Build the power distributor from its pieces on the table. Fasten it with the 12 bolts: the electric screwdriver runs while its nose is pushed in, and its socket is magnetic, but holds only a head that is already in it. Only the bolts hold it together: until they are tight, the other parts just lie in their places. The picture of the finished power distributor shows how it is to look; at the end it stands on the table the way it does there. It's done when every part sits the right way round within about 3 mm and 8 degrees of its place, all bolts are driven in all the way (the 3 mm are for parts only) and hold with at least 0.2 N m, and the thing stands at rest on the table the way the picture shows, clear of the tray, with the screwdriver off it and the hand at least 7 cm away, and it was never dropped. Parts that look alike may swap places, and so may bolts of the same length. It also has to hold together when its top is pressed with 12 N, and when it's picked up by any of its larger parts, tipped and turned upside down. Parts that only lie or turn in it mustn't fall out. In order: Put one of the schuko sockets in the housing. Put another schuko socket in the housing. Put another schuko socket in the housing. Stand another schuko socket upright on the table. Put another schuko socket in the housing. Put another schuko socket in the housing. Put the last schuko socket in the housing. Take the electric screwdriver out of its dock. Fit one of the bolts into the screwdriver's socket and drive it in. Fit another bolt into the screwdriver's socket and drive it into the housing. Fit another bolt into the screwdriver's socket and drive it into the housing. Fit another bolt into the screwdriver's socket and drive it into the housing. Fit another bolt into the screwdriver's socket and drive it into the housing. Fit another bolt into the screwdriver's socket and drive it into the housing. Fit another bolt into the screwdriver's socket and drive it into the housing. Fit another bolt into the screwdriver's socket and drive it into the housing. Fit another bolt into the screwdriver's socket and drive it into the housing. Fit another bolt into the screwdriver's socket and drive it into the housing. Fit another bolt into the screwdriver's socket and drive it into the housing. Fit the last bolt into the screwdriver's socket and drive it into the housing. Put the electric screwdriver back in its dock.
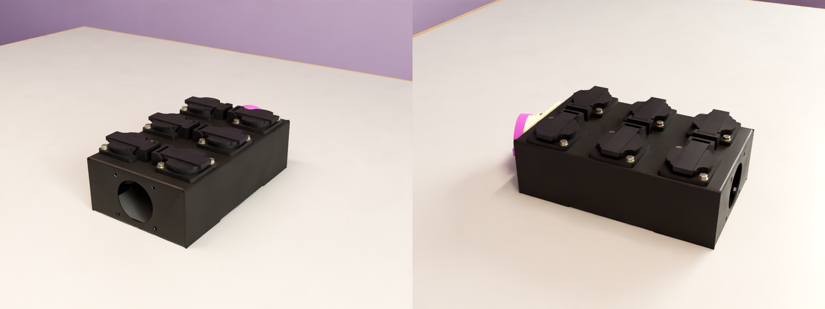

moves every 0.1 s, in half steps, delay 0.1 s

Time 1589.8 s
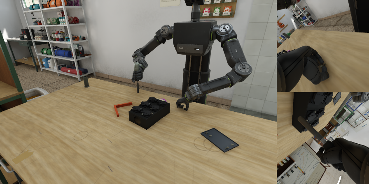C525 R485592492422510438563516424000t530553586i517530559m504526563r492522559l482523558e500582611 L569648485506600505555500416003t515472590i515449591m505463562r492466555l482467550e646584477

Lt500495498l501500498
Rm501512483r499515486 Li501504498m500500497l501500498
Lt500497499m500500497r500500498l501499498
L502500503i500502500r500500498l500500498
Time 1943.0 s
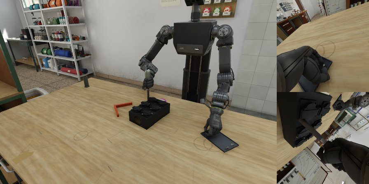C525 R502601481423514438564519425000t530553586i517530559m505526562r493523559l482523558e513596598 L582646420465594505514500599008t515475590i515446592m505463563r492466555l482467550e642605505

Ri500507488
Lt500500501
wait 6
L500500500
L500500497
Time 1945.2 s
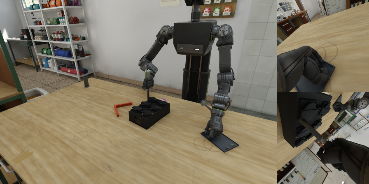C525 R502601481423514438564519425000t530553586i517530559m505526562r493523559l482523558e513596598 L581647416465594505514500599008t514476591i515447591m505463563r492466555l482467550e640603501

Li499499500
Rm499513487
hold
hold
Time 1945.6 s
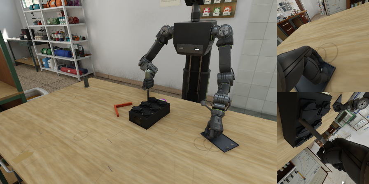C525 R502601481423514438564519425000t530553586i517530559m504526562r493523559l482523558e513596598 L581646415465594505514500599008t514476591i515446591m505463563r492466555l482467550e640603501

Ri500507487
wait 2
Lt500499499i500501500
L507488502t500498499i500502500m500500499
L514474505t501495498i501505498m500500498r500500498l500500498
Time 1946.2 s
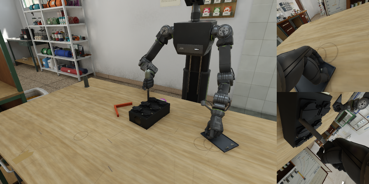C525 R502601481423514438564519425000t530553586i517530558m504526562r493523559l482523558e513596598 L582646415465594505514500599007t515475590i515446591m505464562r492466555l482467550e640603501

L525466507t501491496i502508496m500500497
L534466505t501486494i502512494m500500497r500500497l501500498
L531476505t501490496m500500497l501499498
Lt499506504i499494504m500500499r500500499l501500500
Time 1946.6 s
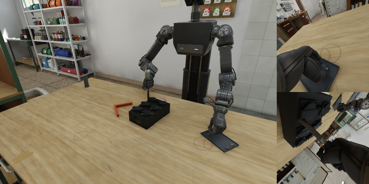C525 R502601481423514438564519425000t530553586i517530559m504526562r493523559l482523558e513596598 L586641416465594505514500599000t515465587i516455587m505464559r492466552l483467548e644604502

L507494502m500501503r500500502l500500502
Lt499507503m500500504r500500502l500501502
Rm500513487 L501498502m500500502
Lm500499501r500500502l500500501
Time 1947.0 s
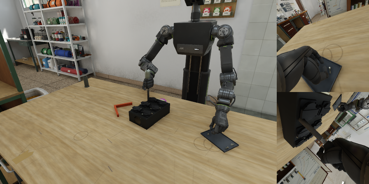C525 R502601481423514438564519425000t530553586i517530559m505526562r493523559l482523558e513596598 L587640416465594505514500599004t514472590i515448592m505464562r492466555l482467550e644604502

hold
hold
Lm500500501
hold
hold
hold
hold
hold
hold
hold
hold
hold
Ri501507488
hold
hold
hold
hold
hold
hold
Ri500507488
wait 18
L501498502500504500500
L500498500499514496500
L499496498497530492500
L496496498494550489500
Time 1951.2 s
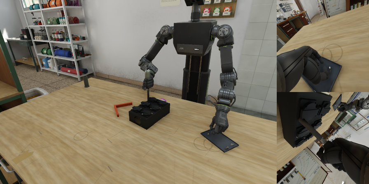C525 R502601481423514438564519425000t530553586i517530559m505526562r493523559l482523558e513596598 L587641416468594507521500598004t514473590i515448592m505464562r492466556l482467550e645603500

L494496499493564488500
L493496498492574486500e511464444
L493496498491578484500
L493494498489580486500
